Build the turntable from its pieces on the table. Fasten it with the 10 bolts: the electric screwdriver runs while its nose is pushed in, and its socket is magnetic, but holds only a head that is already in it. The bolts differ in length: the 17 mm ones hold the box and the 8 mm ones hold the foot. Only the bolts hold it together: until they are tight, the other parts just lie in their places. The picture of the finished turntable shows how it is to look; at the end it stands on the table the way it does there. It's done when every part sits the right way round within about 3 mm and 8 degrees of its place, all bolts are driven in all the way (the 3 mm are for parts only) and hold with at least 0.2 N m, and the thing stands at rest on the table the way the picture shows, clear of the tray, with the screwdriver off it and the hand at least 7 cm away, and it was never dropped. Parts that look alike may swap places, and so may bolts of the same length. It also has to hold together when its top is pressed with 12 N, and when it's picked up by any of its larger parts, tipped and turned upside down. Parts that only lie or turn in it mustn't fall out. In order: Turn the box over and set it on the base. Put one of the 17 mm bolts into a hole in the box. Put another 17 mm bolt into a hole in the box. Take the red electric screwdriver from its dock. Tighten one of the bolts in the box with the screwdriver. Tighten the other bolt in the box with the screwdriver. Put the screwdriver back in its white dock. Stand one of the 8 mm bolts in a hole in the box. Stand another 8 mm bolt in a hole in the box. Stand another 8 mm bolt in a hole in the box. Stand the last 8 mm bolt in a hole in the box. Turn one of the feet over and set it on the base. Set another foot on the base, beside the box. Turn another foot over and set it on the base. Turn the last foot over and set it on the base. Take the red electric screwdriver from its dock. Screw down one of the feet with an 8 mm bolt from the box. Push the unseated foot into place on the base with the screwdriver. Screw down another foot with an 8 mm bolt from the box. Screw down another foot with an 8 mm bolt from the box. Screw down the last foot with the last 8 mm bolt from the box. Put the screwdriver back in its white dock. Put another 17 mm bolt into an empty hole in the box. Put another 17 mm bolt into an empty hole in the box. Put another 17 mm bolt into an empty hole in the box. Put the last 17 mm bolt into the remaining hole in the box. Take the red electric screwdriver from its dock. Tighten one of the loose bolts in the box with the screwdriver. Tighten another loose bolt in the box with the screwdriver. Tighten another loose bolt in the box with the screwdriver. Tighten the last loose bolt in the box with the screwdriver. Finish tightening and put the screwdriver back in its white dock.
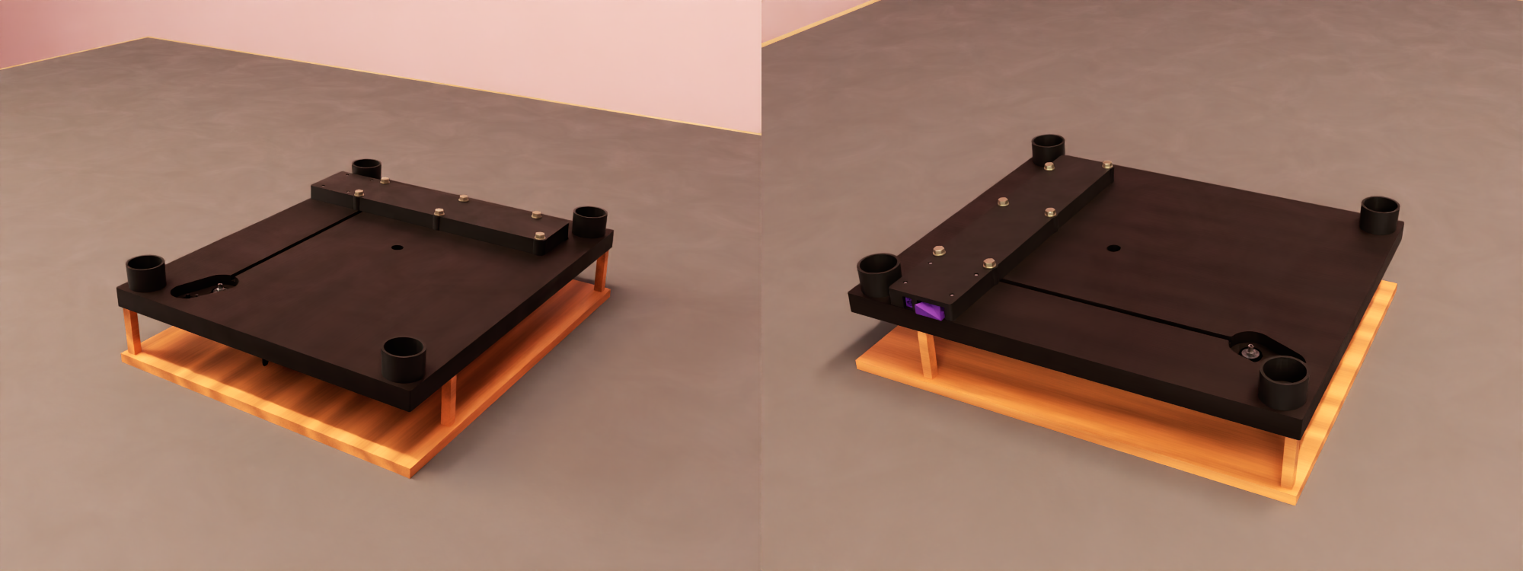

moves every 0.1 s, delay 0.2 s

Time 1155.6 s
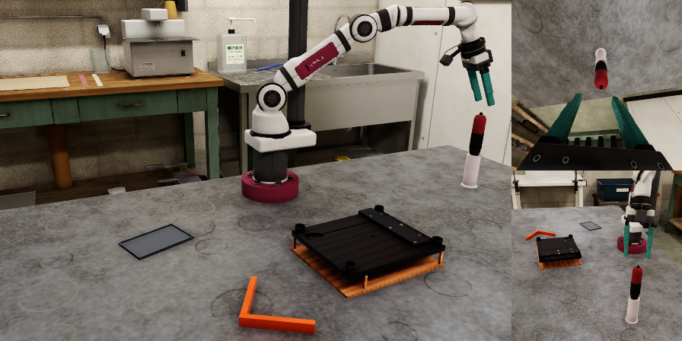C520 R666567579539592500495502600058

R467499469500500501505
R474500476
R483500484
R491500491499500501497
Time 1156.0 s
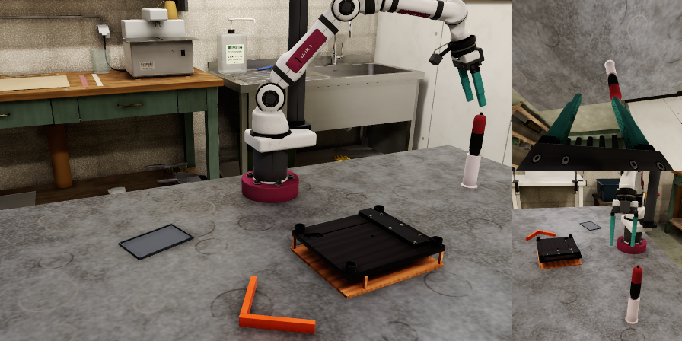C520 R653565566540592501495501600058

hold
hold
hold
R499500500
